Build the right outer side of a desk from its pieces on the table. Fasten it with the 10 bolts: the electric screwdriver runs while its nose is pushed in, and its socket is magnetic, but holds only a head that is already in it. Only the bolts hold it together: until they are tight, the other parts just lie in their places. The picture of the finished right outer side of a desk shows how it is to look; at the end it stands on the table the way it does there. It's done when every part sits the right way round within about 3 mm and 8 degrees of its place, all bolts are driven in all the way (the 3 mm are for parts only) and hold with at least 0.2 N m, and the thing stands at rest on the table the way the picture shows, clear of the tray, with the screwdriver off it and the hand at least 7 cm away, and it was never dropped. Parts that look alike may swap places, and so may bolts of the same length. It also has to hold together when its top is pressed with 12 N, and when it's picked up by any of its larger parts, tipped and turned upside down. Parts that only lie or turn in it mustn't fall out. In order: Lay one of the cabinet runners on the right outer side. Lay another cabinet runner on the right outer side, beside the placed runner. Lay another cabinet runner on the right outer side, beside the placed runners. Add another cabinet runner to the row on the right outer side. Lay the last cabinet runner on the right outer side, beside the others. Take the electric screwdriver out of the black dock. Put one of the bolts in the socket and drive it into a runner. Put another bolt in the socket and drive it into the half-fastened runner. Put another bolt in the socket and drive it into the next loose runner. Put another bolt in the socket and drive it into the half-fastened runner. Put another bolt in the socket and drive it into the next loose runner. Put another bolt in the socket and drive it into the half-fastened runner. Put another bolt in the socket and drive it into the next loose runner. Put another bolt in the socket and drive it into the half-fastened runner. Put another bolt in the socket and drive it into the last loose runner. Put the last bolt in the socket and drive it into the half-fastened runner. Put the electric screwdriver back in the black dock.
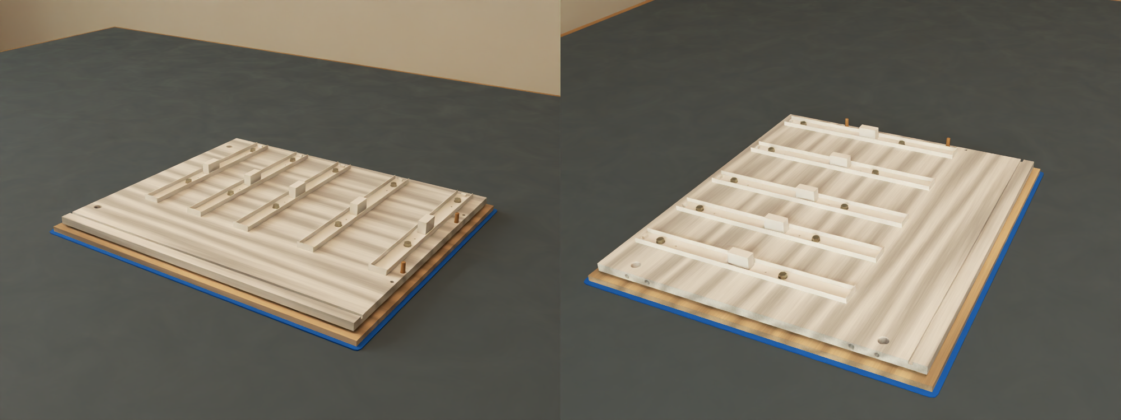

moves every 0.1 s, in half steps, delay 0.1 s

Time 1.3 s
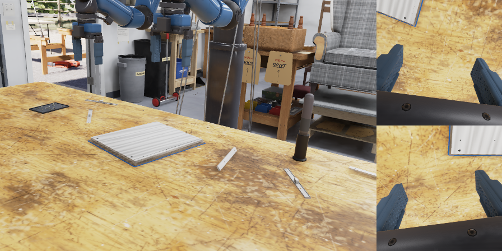C519 R415553564500600500583500444094e453516631 L490541501500600500583500444094e533508564

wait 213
R498502504500498500476
R498510513500496500500
R495520527500492500500
R488532543500486500500
R482544557500482500500
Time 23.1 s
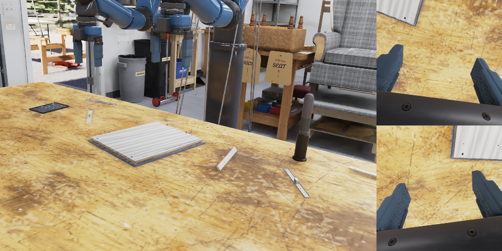C519 R414558570500600500586500450071e454518636 L490541501500600500583500444094e532508564

R480554570500478500500
R480560576500474500500
R480562578500474500500
R480562578500476500500
R480562581501474501500
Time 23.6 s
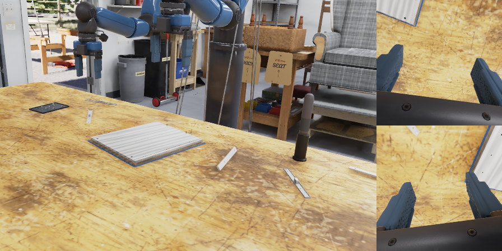C519 R408574590500600500596499471070e459525651 L490541501500600500583500444094e532508564

R479562580501474501500
R477562578500476500500
R480562578500474500500
R480562578501474501500
R477560578500476503500
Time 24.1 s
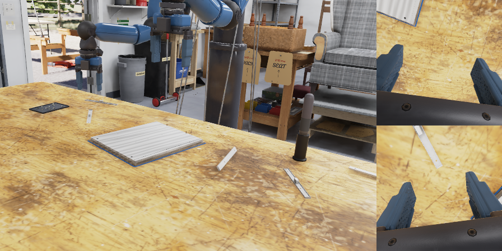C519 R403592613500600500600500496070e464528663 L490541501500600500583500444094e532508564

R477560578499474501500
R482556574500476500500
R482548563501480501500
R485540549501484501500
R490526534501488501500
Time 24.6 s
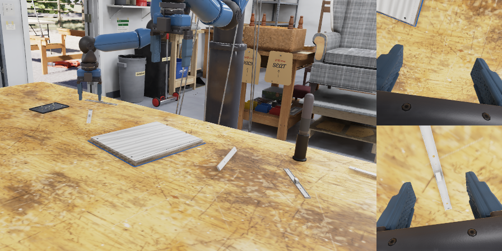C519 R398607631500600500599500517070e466528667 L490541501500600500583500444094e532508564

R495512521
R500504508500498500500
hold
hold
R500500500
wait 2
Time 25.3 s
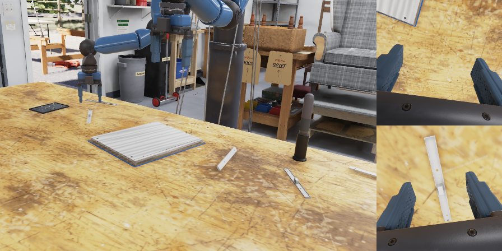C519 R397608634500600500598500520070e466529668 L490541501500600500583500444094e532508564

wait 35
R500500497500500500460
R502504493500500500460
R501512486500498500460
R502520476
R504526469
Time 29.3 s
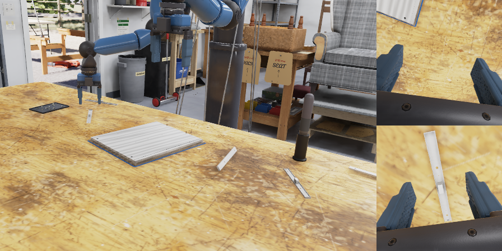C519 R397611630500600500598500520055e464528666 L490541501500600500583500444094e532508564

R504530469501500501467
R504532475
R503528483
R502522493
R500514497 L501498501
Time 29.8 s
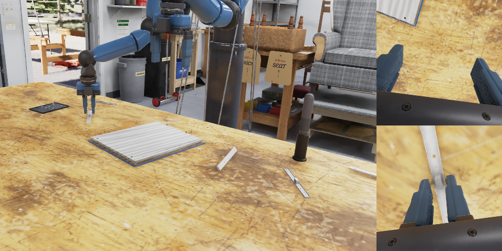C519 R398619625500600501598500520022e460527662 L490541501500600500583500444094e532508564

R500508500
R500504500
hold
hold
R501500501500500500478
hold
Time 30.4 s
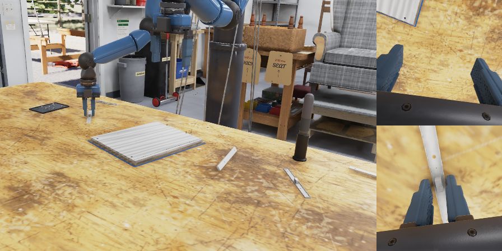C519 R398621624500600501598500520022e459527662 L490541501500600500583500444094e533508564

hold
hold
hold
hold
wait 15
R500494500
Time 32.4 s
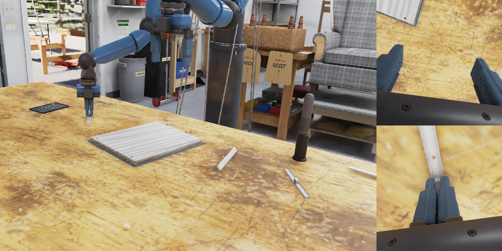C519 R398621624500600501598500520007e459527662 L490541501500600500583500444094e533508564

R500488500
R503476500
R504464499500504500500
R516462494500512500500
R533466489500524500500
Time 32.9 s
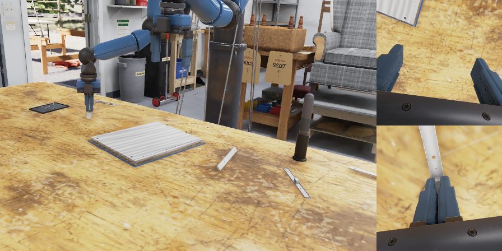C519 R400613624499600501599500516007e463528664 L490541501500600500583500444094e533508564

R549474482500538500500
R565486476499550499500
R573494470499556499500
R579496470500560500500
R579498470500562500500
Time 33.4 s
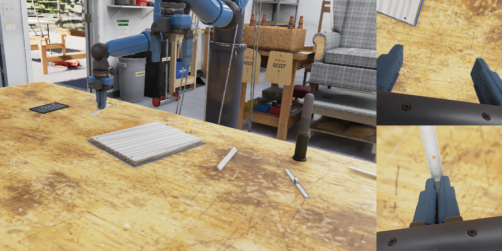C519 R417609617499600501595501469007e473529670 L490541501500600500583500444094e533508564

R579498470499562499500
R578498469499562499500
R578500469497562500500
R578500469499562499500
R579498468499562499500
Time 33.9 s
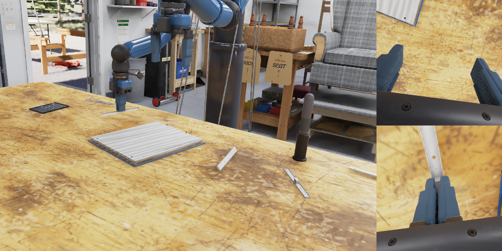C519 R439609608499600501561501421007e478529674 L490541501500600500583500444094e532508564

R579500468499562499500
R578500469499562499500
R578500469499562499500
R578498469499562499500
R579498468499562499500
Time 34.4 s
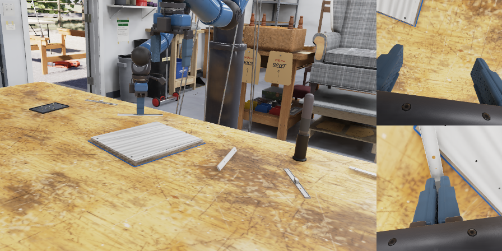C519 R461609599499600500506500400007e477529674 L490541501500600500583500444094e533508564

R579498468499562499500
R579498468499562499500
R580498469499562499500
R575500469499560499500
R568502473500556497500
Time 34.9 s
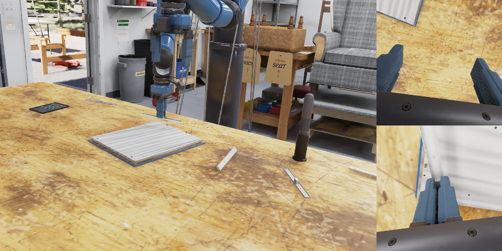C519 R482609590499600500449499414007e477529667 L490541501500600500583500444094e533508564

R555506477500544497500
R539510483500530500500
R523510490500518500500
R510510496
hold
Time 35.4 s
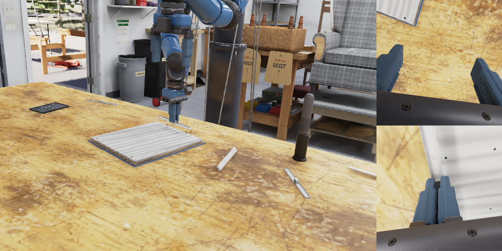C519 R492611586500600500429500429007e479529661 L490541501500600500583500444094e533508564

R500502500
hold
hold
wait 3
R499500501500502500500
hold
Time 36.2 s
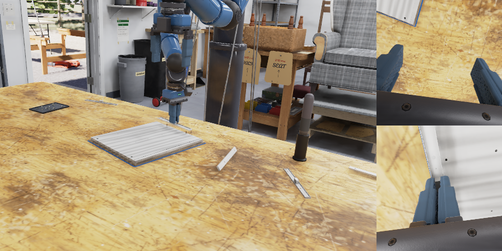C519 R492612586500600500429500430007e479528661 L490541501500600500583500444094e533508564

hold
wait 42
R494502500
R489506500
R486508499
R485512498
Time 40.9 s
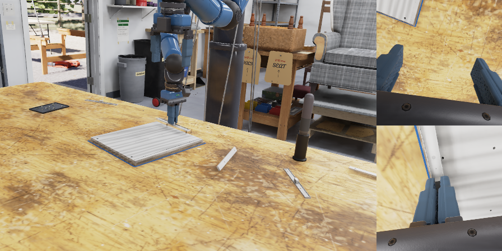C519 R489613586500600500429500430007e478528661 L490541501500600500583500444094e533508564

R485514498497498500500
R490514498
R496512501
R497508500
R499506501
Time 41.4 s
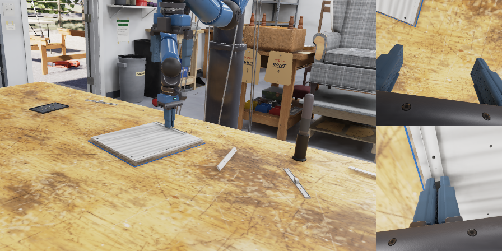C519 R487617586500600499429499429007e478528660 L490541501500600500583500444094e533508564

R500504500
hold
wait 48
R500504500500500500515
R500504500500500500510
hold
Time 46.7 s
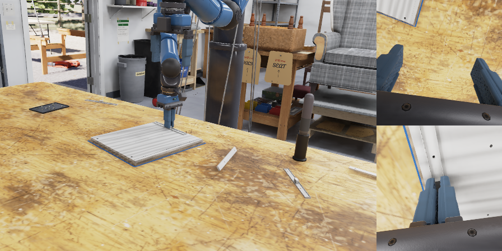C519 R487617586500600499429499429007e478528660 L490541501500600500583500444094e533508564

hold
hold
R501496501
R501490501
R500480503
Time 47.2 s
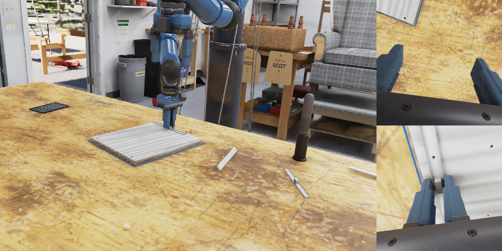C519 R487616586500600499429499429017e478528660 L490541501500600500583500444094e533508564

R497468503500500500540
R488464508500500500540
R475466517500498500540
R456476532501494501540
R439488546501492501536
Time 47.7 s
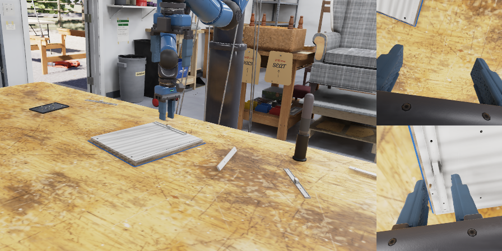C519 R481608590500600499431499428048e477529668 L490541501500600500583500444094e533508564

R427500557500492500500
R421506562500490500500
R420510561501490501500
R418514559501490501500
R417514561501490501500
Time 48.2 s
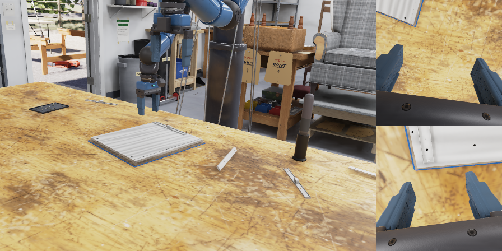C519 R460609607501600499438500422069e479529681 L490541501500600500583500444094e533508564

R417512563501490501500
R417510563500490503500
R418510562500490503500
R417512561501488501500
R416514562501488501500
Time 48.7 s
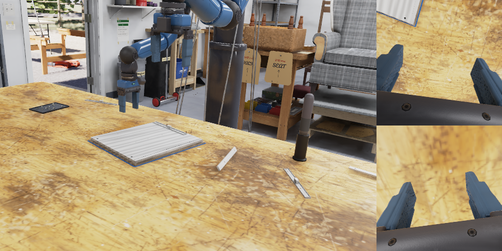C519 R437613624501600499446500416069e485528683 L490541501500600500583500444094e533508564

R420510563501490501500
R425506567501490501500
R433502575501490501500
R443496583501490501500
R453490590503490503500
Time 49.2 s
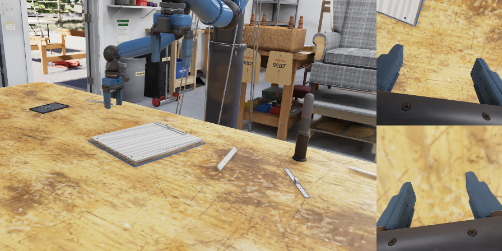C519 R419614645501600499454500411069e486529677 L490541501500600500583500444094e533508564

R459486598503490503500
R465486601501490501500
R465486598501490501500
R467486588501490501500
R472488575503490500500
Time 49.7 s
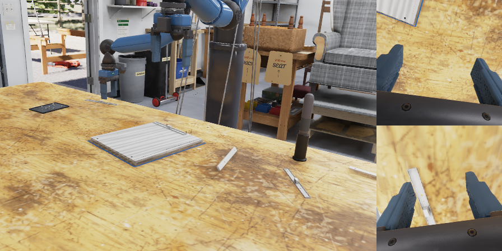C519 R409610671500600499463499407069e486529673 L490541501500600500583500444094e533508564

R477492557
R484494539503496500500
R492496521
hold
hold
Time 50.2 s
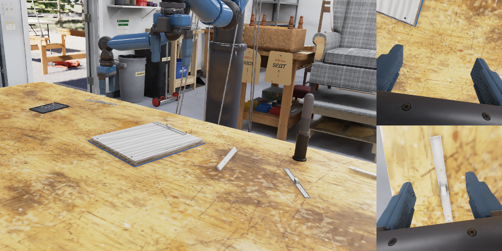C519 R406608680500600500466500406069e483529672 L490541501500600500583500444094e533508564

hold
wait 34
R500500500500500500460
R496502501500500500460
R490506504500500500460
R481512506500502500461
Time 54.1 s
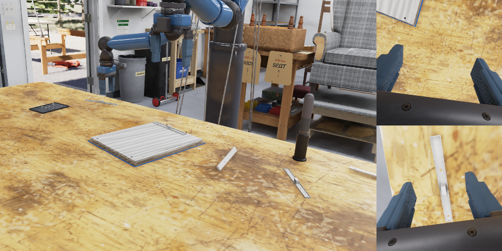C519 R405609680500600500466500406054e481529672 L490541501500600500583500444094e533508564

R473520509
R468528510499502501500
R471532507
R479530506500502500500
R488526505500502500500
